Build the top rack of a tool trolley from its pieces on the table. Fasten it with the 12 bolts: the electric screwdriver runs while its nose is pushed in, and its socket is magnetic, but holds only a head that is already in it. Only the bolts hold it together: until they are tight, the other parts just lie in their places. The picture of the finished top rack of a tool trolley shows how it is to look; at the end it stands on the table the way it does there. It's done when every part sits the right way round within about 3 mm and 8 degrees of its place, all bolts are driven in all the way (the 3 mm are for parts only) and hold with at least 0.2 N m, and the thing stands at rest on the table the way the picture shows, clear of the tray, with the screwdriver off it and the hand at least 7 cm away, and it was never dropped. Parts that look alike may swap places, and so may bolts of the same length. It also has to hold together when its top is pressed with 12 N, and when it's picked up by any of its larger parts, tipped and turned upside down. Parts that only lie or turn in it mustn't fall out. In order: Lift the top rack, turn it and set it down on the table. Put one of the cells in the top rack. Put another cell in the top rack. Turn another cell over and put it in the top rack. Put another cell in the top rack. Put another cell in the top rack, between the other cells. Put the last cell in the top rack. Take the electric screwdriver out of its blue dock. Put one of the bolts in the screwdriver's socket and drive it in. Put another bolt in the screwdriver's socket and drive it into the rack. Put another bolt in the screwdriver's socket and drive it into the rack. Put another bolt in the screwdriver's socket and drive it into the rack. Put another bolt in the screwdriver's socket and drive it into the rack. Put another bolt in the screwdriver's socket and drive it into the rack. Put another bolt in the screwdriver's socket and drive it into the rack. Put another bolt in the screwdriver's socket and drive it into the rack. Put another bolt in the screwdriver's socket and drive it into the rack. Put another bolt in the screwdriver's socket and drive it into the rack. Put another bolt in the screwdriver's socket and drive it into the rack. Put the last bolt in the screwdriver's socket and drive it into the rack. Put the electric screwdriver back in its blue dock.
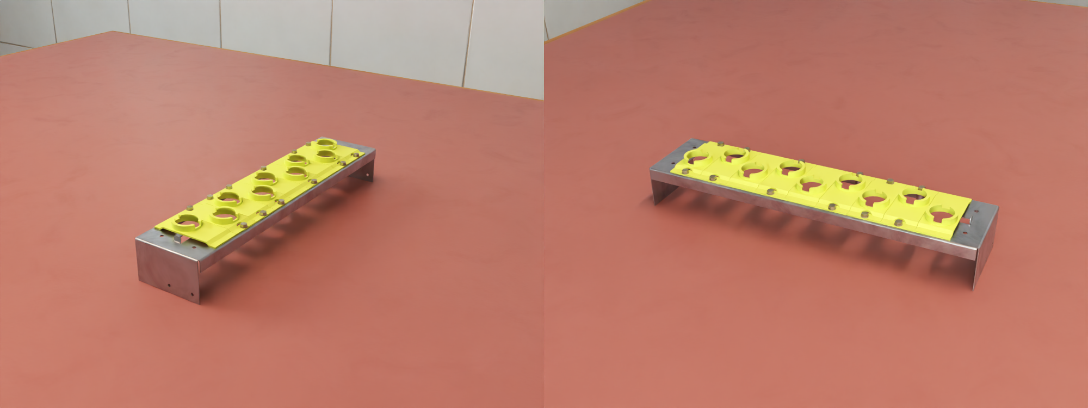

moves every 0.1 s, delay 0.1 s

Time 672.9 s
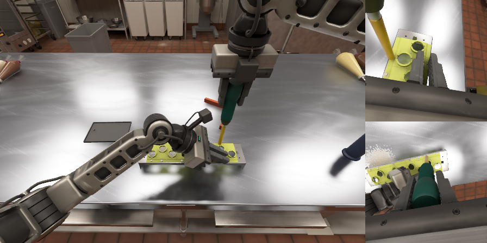C545 R528561327500600504600500500035e593520296 L531599313582557500500501400010e428589275 E500545

R500505500
hold
hold
hold
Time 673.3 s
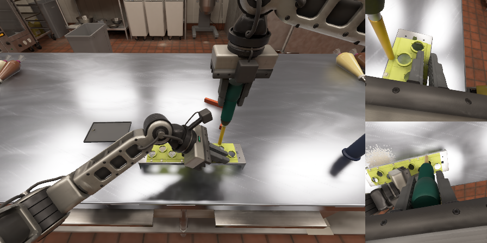C545 R528561327500600504600500500035e593520296 L531599313582557500500501400010e428589275 E500545

hold
hold
R500505500
hold
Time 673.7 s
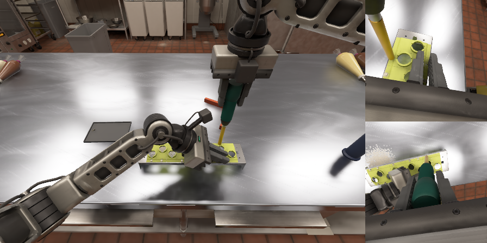C545 R528561327500600504600500500035e593520296 L531599313582557500500501400010e428589275 E500545

hold
hold
hold
hold
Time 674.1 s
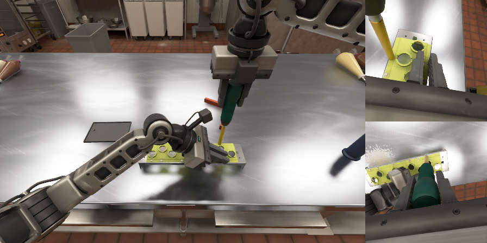C545 R528562327500600504600500500035e593520296 L531599313582557500500501400010e428589275 E500545

R500505501
hold
hold
hold
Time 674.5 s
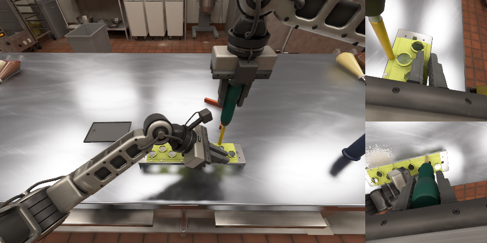C545 R528562328500600504600500500035e593520296 L531599313582557500500501400010e428589275 E500545

hold
hold
R500505500
hold
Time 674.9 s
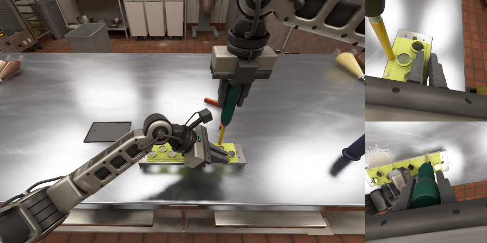C545 R528562328500600504600500500035e593520296 L531599313582557500500501400010e428589275 E500545

hold
hold
R501504500500501501500
hold
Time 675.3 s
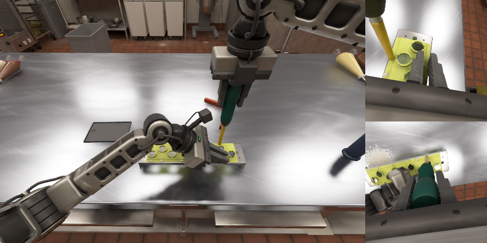C545 R528562327500600504600500500035e593520296 L531599313582557500500501400010e428589275 E500545

R500505500
hold
hold
hold
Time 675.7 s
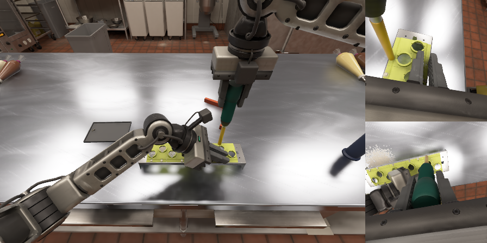C545 R528562327500600504600500500035e593520296 L531599313582557500500501400010e428589275 E500545

Re495534506
hold
hold
hold
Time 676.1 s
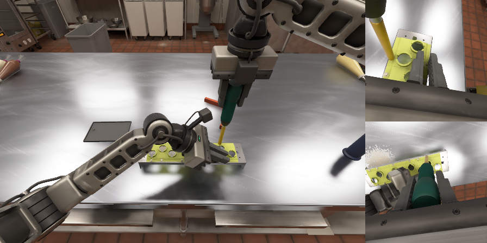C545 R528562327500600504600500500035e592527297 L531598313582557500500501400010e428589275 E500545

hold
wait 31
R500504501 L500503501
R500503501e502495499 L500504501
R500500500 L500505501e501499499
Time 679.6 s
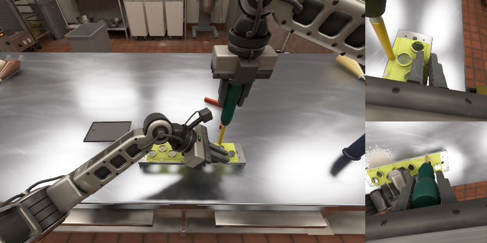C545 R528561328500600504600500500035e592526297 L531599313582557500500501400010e428588274 E500545

R500497500e502490498 L500506500
R499492501e501483498 L499507500
R497486503e498480499
R493479506e492478501 L498505499
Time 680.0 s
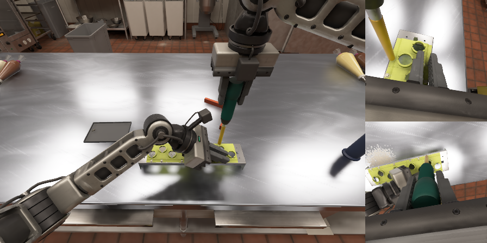C545 R528559328500600504600500500035e592521297 L531599313583556501500501400010e428589274 E500545

R488476511e485475503 L497501499
R481471518e475473506 L494494500499500503500
R477469521e469471506 L490486502499500503504
R477471520 L482481505499500504500
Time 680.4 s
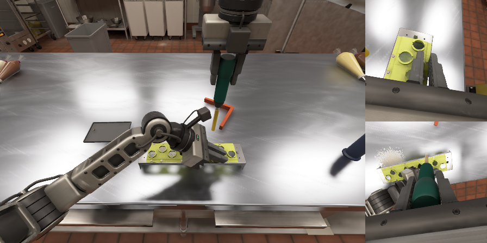C545 R521548334500600503600500500035e585513298 L529597313581558500500500400010e427589275 E500545

R481476518 L473481508499499506497
R486483514501500500500 L464486512499498508500
R491489508 L458492514498498510500
R496495503 L454497515498498511500
